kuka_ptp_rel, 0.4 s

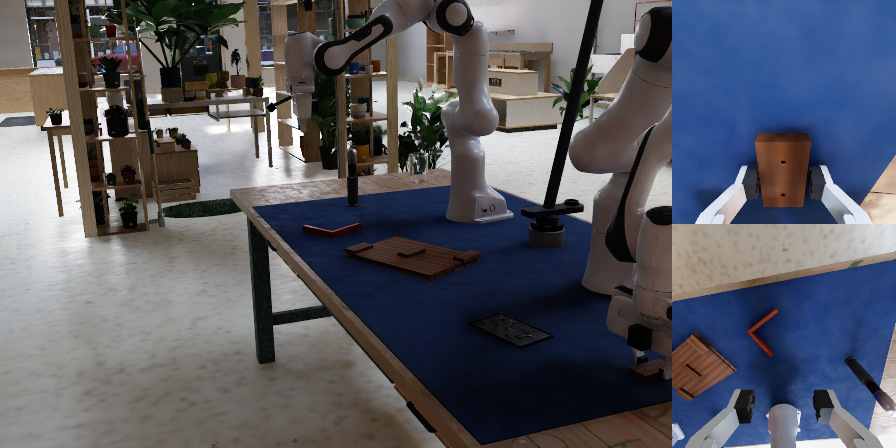R joints 0 -1 -10 120 0 61 0, 591 -454 330, 0 0 -100, -17 -99 0, 50. L joints -88 29 22 141 -41 16 -23, 291 751 14, 0 0 -100, -12 99 0, 39. Camera 1181 1678 610, -30 -92 -26, -95 32 -3

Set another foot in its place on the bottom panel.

L: PTP_REL {A1 -0.52, A2 -0.63, A3 0.66, A4 0.31, A5 0.63, A6 0.36, A7 -0.49}
L: GRIP(30.1)
